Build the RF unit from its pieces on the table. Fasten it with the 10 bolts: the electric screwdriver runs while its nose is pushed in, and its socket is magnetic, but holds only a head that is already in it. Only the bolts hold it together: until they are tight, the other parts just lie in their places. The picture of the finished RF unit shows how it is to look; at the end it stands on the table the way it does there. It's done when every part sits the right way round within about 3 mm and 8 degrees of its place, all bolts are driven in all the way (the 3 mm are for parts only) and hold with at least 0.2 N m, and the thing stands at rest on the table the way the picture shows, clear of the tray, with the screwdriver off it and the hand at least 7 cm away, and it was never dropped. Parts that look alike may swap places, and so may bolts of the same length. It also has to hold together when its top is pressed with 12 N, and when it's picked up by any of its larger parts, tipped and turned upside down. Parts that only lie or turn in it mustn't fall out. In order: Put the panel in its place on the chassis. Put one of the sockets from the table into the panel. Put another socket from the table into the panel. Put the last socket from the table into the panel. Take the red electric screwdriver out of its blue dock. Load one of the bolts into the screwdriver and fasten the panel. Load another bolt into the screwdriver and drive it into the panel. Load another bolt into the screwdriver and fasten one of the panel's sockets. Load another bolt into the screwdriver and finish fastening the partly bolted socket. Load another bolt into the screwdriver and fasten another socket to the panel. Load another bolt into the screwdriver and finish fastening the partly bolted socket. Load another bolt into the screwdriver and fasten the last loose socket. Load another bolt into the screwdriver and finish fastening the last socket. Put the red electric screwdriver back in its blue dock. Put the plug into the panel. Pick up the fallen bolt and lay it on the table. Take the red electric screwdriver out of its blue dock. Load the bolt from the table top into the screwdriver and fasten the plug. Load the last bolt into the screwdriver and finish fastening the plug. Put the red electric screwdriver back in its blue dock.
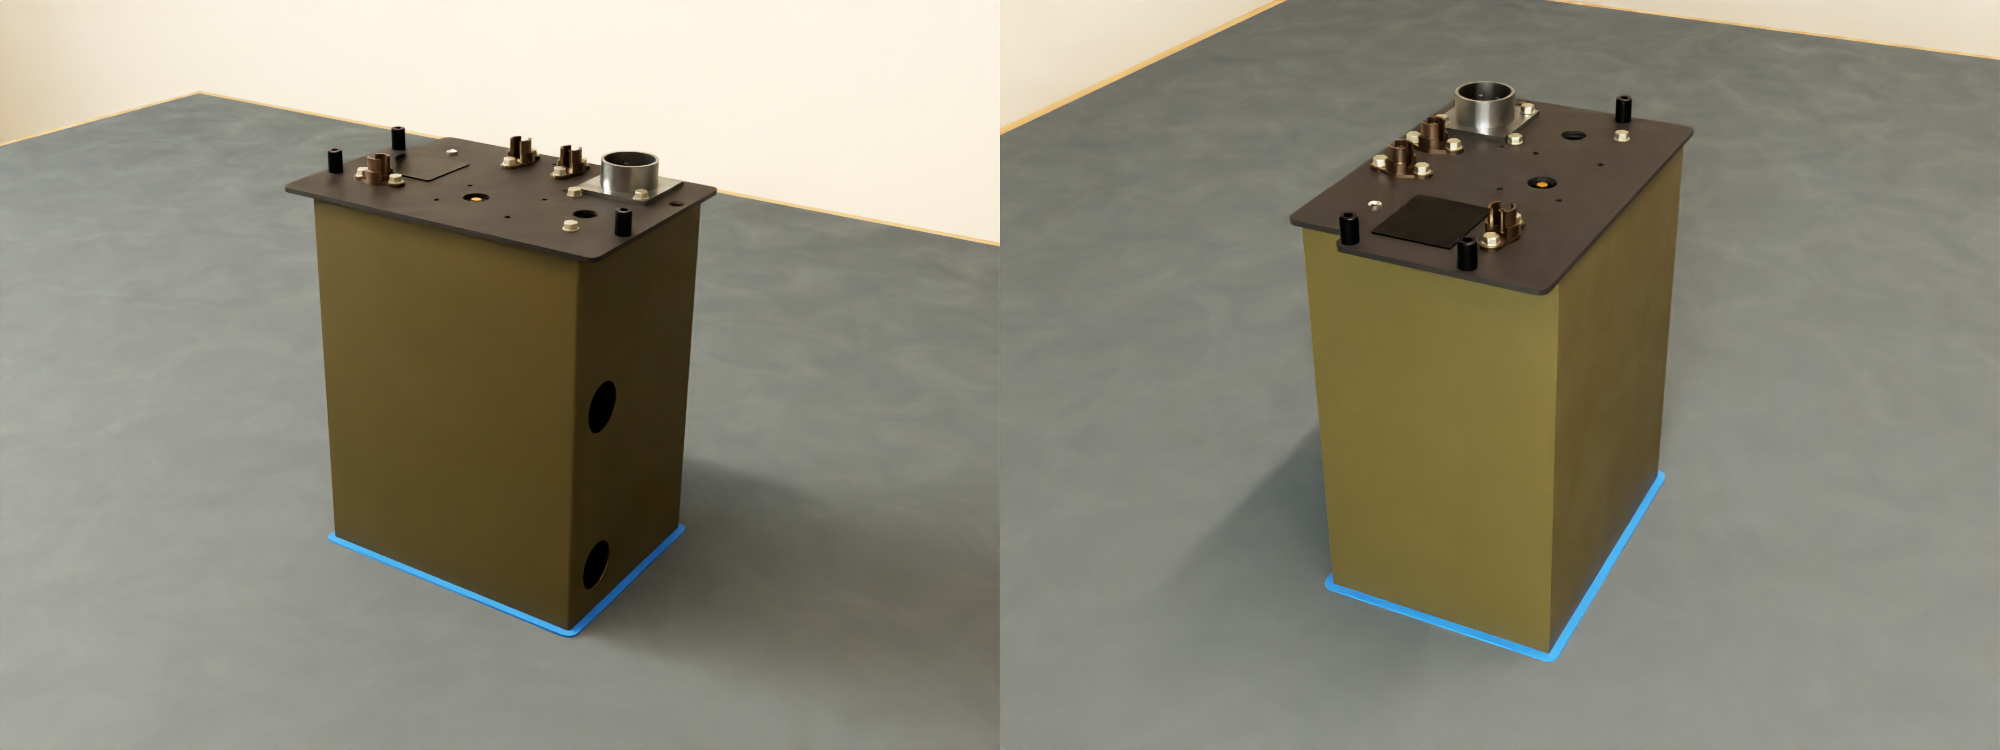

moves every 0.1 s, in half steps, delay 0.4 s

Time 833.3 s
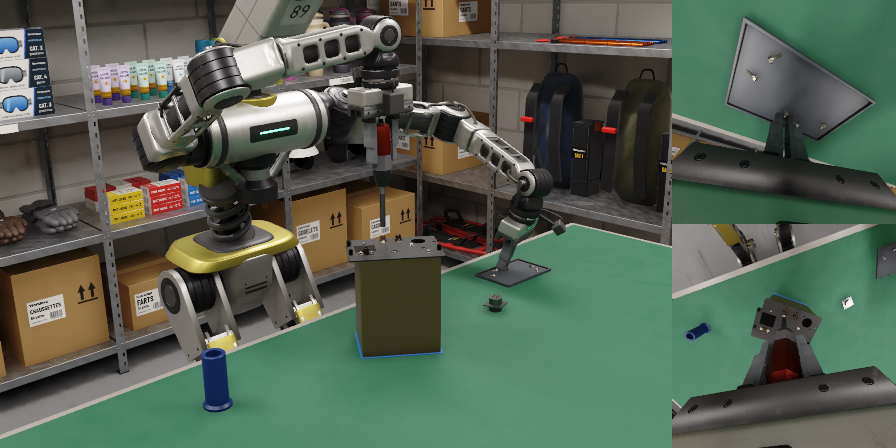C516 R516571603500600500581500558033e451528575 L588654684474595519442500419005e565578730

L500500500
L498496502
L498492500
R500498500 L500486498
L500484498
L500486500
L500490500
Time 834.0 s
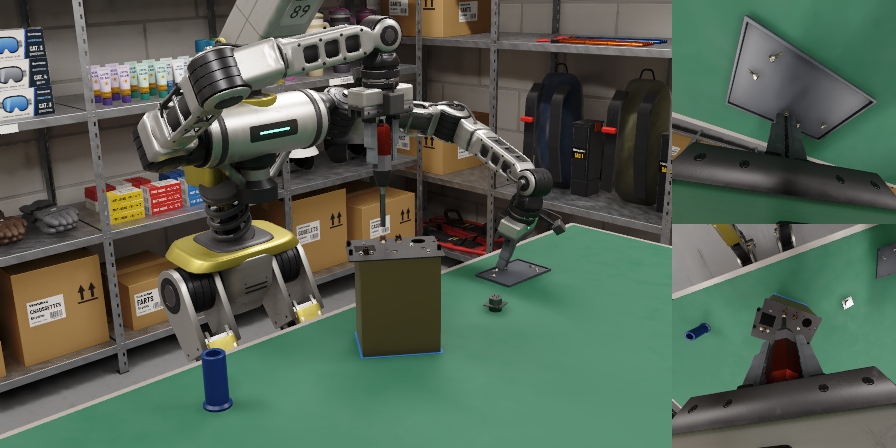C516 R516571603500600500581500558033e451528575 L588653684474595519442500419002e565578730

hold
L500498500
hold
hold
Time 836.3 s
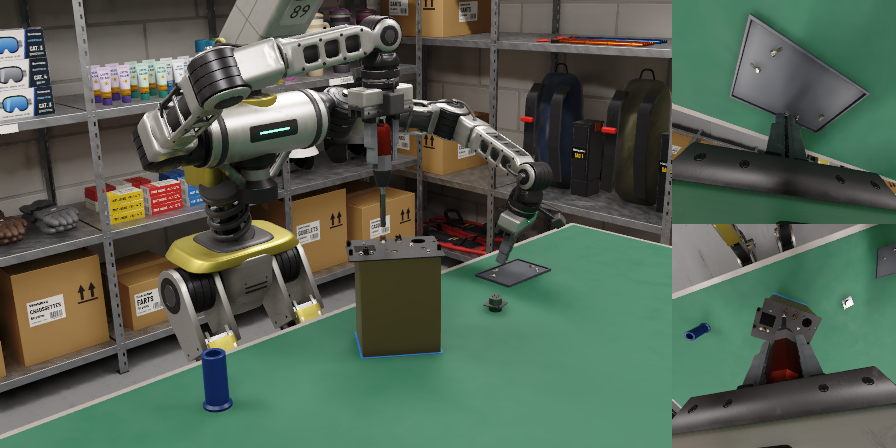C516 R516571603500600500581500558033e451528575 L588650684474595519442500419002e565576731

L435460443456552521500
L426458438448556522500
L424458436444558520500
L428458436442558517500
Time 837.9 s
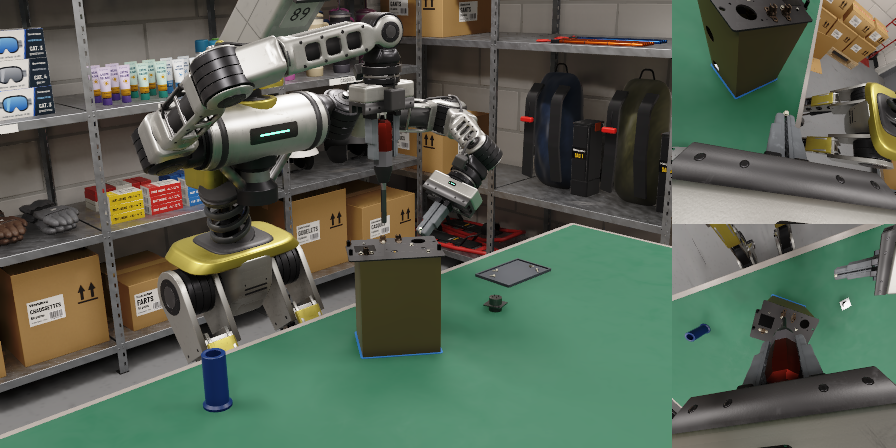C516 R517569606500600500581500558033e452527577 L536617638435562457434481572002e564575734

R518536552 L489508493
R515538541 L494506497
R511530529 L496504498
R508520517
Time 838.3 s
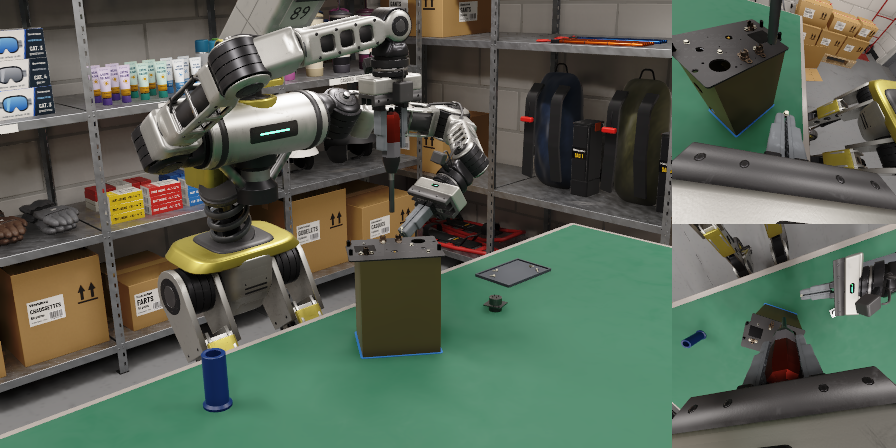C516 R522568618500600499581501558033e459525585 L527615631431554451442499581002e565578730

R505508507
hold
hold
hold
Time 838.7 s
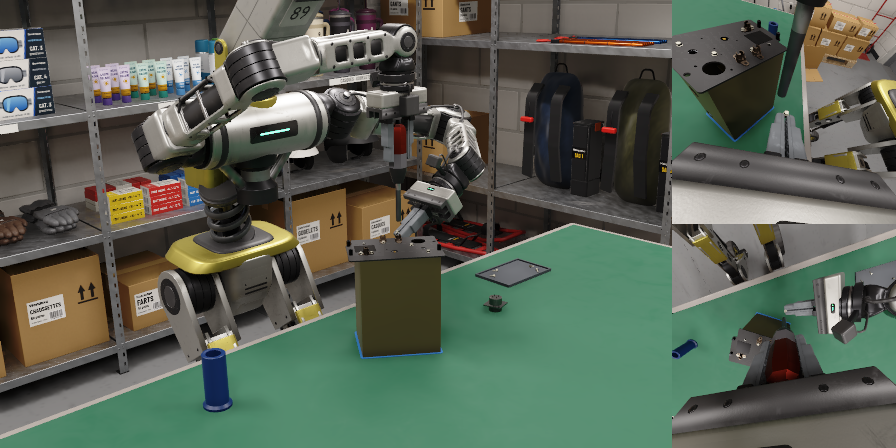C516 R525575627500600499581500558033e465528589 L525616630431554451442500581002e565579729

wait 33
R498502502
R494506505
R493512505
R493514507
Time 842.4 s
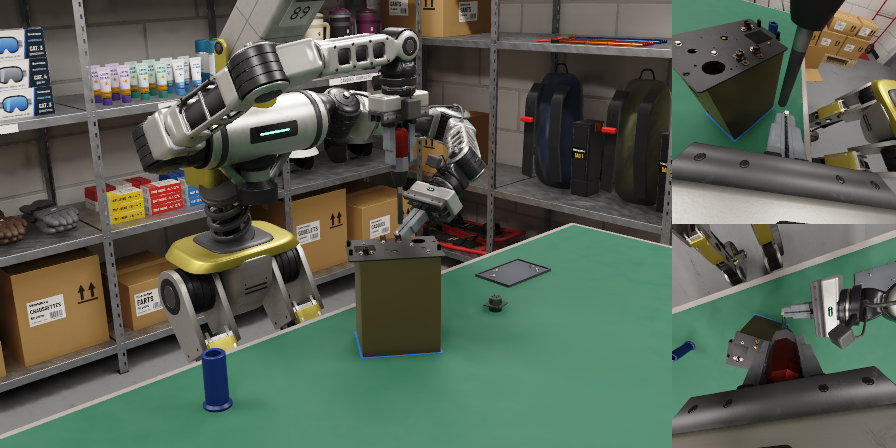C516 R526577628500600500581500558033e466528589 L525616630431554451442500581002e565579729

R494514505
R498510502 L500498500
R500506500
R500502502
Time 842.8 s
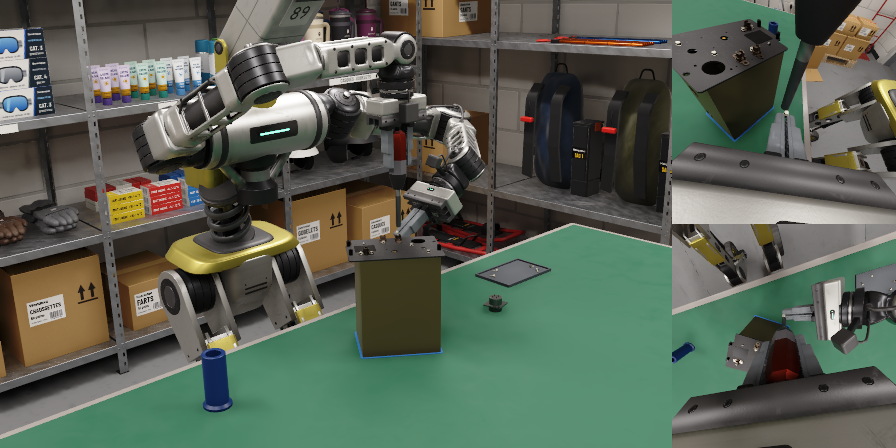C516 R525579629500600500581500558033e465529589 L525616630431554451442500581002e565579729

R500502502
L500498500
hold
R500500502
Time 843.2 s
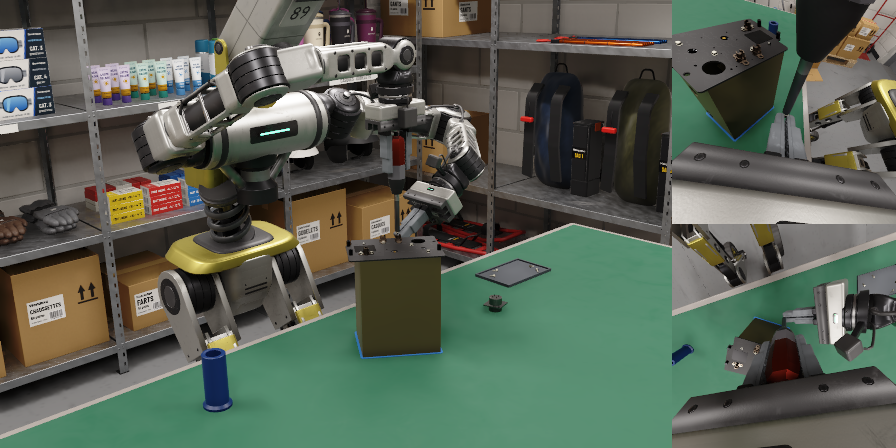C516 R525582630500600500581500558033e466530588 L525616630431554451442500581002e565579729

R498500500
hold
R498500498
R500500496
hold
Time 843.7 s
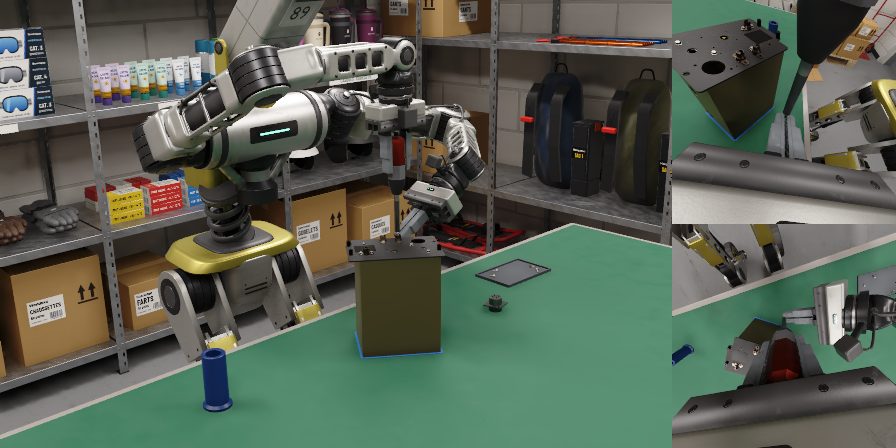C516 R525582630500600499581501558033e466530588 L525616630431554451442500581002e565579729

R502500498
R502502500
R502502502
R500502502
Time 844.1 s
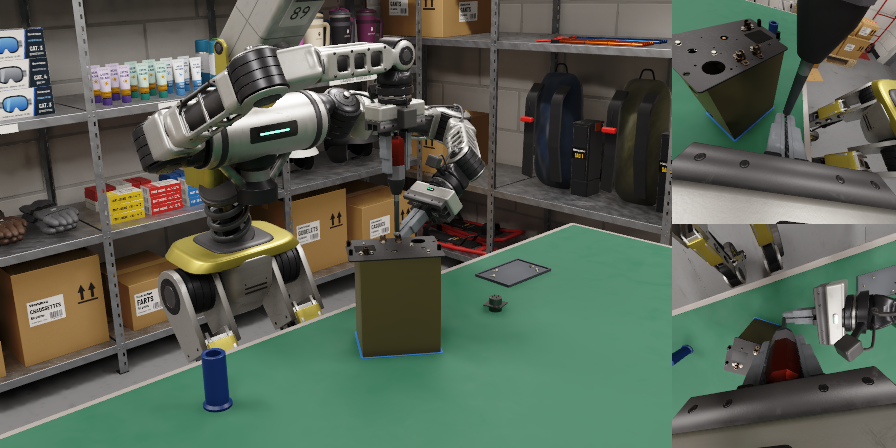C516 R525582630500600500581500558033e465530588 L525616630432554451442500581002e565579729

R498502500
hold
hold
hold
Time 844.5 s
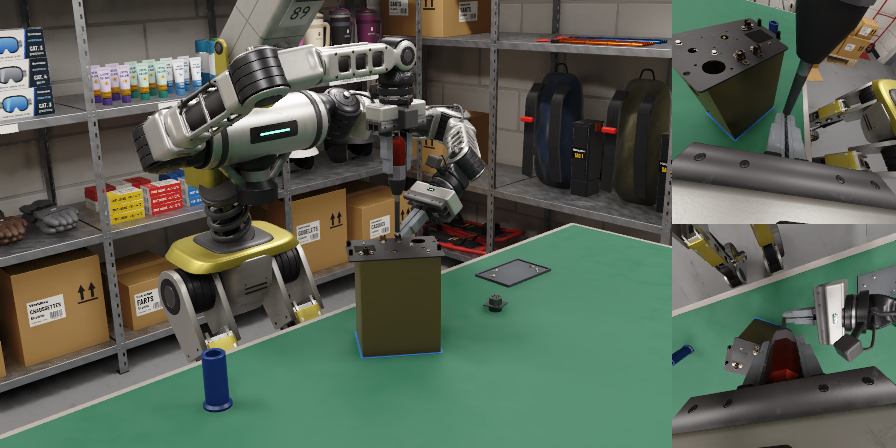C516 R525582630500600500581500558033e466530588 L525616630432554451442500581002e565579729

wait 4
R500502500498496500500
R500502500498476500500
R500502500500452500500e504506498
R500502500500440500500
R500500500500438500500
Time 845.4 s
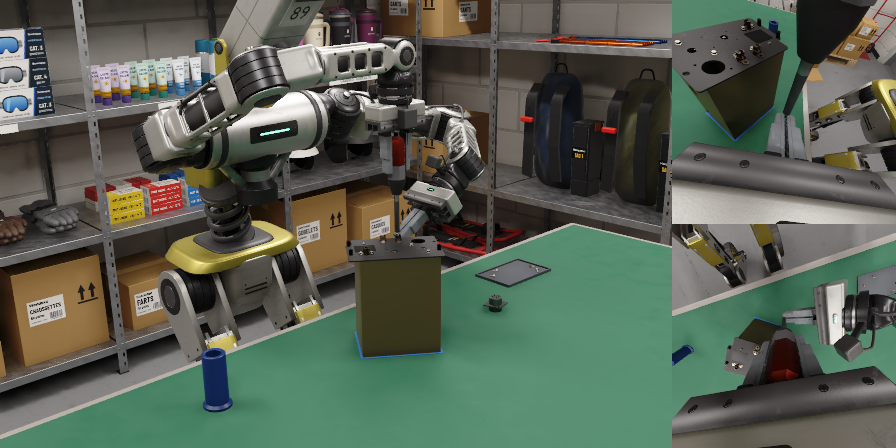C516 R525582630500600500581500558033e466530588 L525616630432554451442500581002e565579729

R500500502500438500500
R500500502500438498500
R500500500500438500500
R500500498500438500500 L500502500
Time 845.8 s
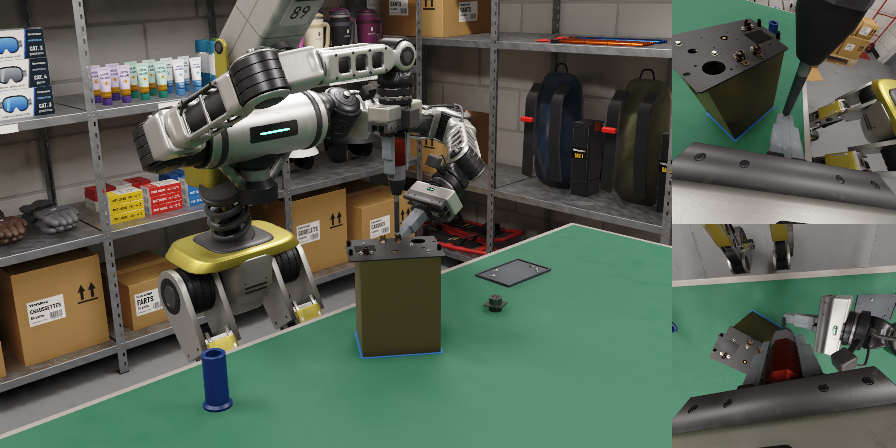C516 R525582630500600500561500579033e466531588 L525616630432554451442500581000e565579729

R500500500500438500500
R500498500500516500500 L500500500
R500496500 L500498500
hold
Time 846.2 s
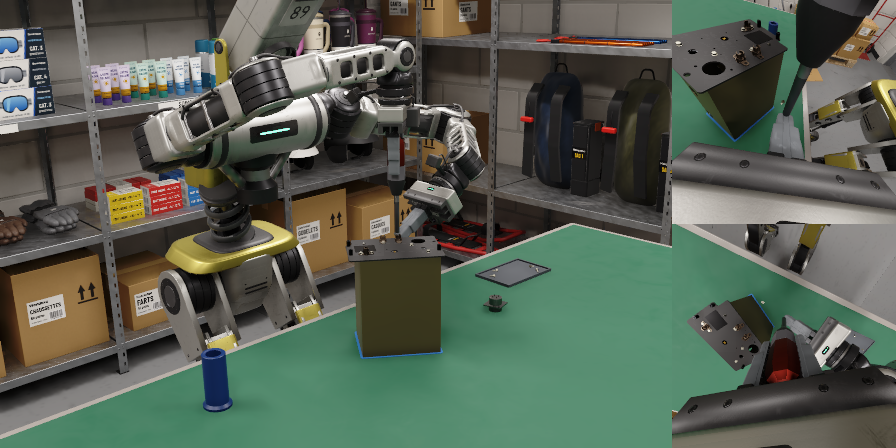C516 R525582630500600499519501598033e467534587 L525616630431554451442500581000e565579729

hold
hold
hold
hold
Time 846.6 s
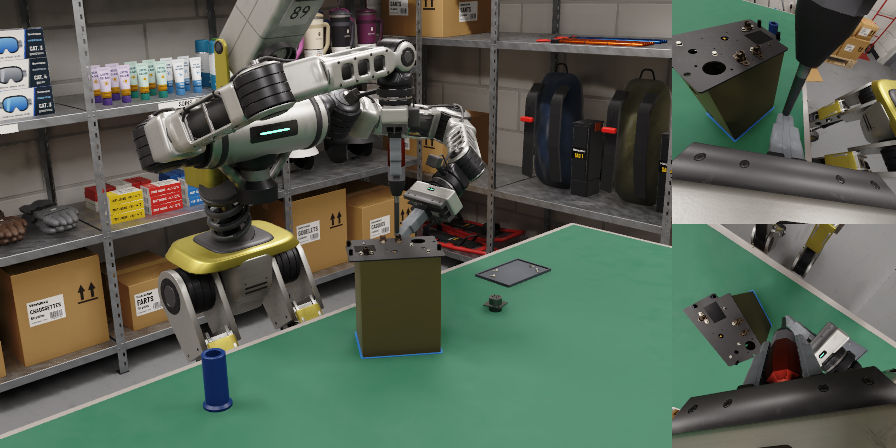C516 R525582630500600499514501599033e468535586 L525616630431554451442500581000e565579729

hold
L500500500500500500514
L500500500500500500513
hold
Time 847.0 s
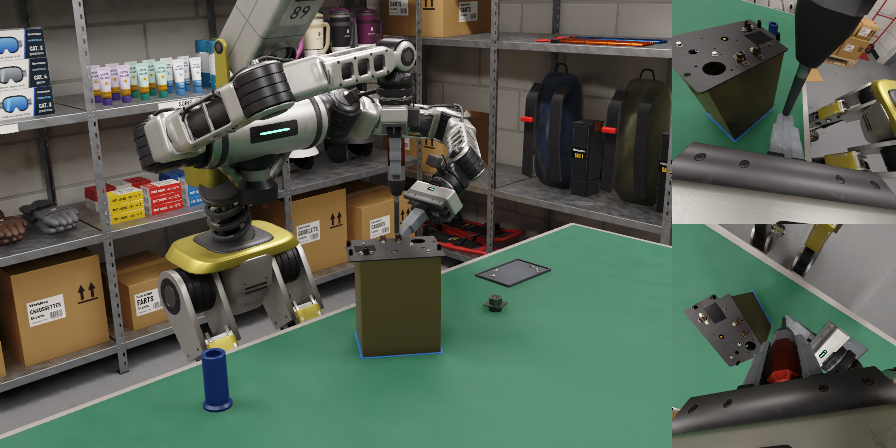C516 R525582630500600499514501599033e468535586 L525616630431554451442500581000e565579729

hold
hold
hold
hold
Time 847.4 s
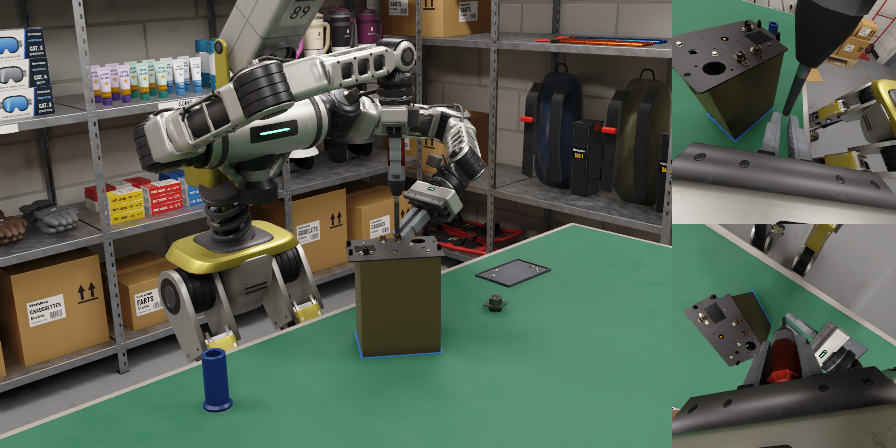C516 R525582630500600499514501599033e468535586 L525616630431554451442500581011e565579729

L500498500500500500504
L504496504
L513490509500500500497
L515488512
L514488513
L509492507
L504496504
